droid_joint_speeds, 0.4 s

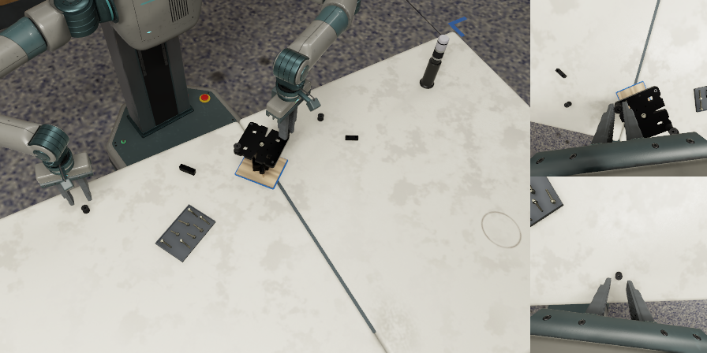R joints 84 84 -84 121 -90 91 -124, 437 -486 824, -1 0 -100, -31 -95 0, 36. L joints 96 21 -86 89 -85 96 -97, 637 67 911, 0 1 -100, 25 -97 -1, 19. Torso joints 572. Base. Camera 1322 -527 2128, -42 32 -85, 59 81 1

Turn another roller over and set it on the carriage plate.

[0.00, 0.00, 0.00, 0.00, 0.00, 0.00, 0.00, 0.72, -0.03, 0.00, -0.01, 0.01, -0.02, -0.02, 0.00, 0.94, 0.000, 0.000, 0.000, 0.000]
